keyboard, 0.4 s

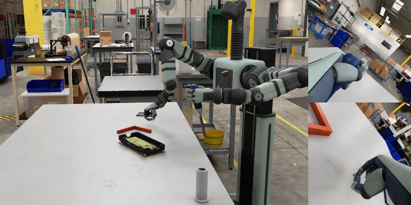R -33 571 2082, -8 100 3, -93 -9 36, 0, tips 15 32 90, 16 42 91, 6 38 53, -9 36 47. L 119 268 1424, -72 -1 69, 69 0 72, 0, tips 31 -54 86, 17 -29 65, 5 -27 63, -7 -23 59. Base. Camera 589, 0 22 98, 100 1 0

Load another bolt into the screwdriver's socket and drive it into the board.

R> f10 w1
